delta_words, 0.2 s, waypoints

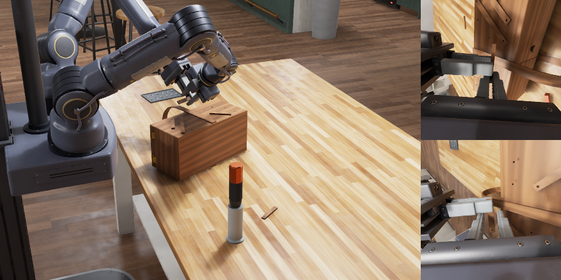R -77 705 1762, -50 71 50, 50 71 -50, 23. L -69 708 1788, 50 71 -50, -50 70 50, 5. Base. Camera 1673, 0 44 90, 100 1 0

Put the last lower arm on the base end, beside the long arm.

R right 0 tipaway 0 close 23 L right 0 close 5 B500500500
